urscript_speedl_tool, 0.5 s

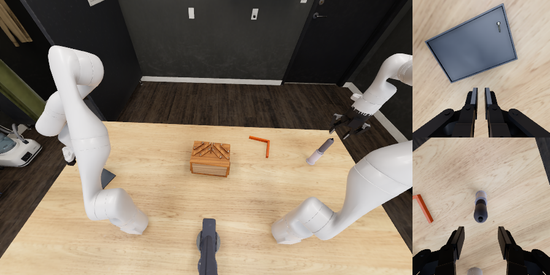R 625 552 488, 0 100 0, 84 0 -55, 50. L -568 737 439, 7 100 3, -65 2 76, 10. Camera 1581, 0 77 64, 100 0 0

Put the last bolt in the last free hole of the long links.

speedl(in_tool([0.000, 0.000, 0.000, 0.00, 0.00, 0.00]), a=5) # right
rq_move(106) # right
speedl(in_tool([0.140, 0.049, 0.027, -0.20, 0.09, -0.72]), a=5) # left
rq_move(225) # left
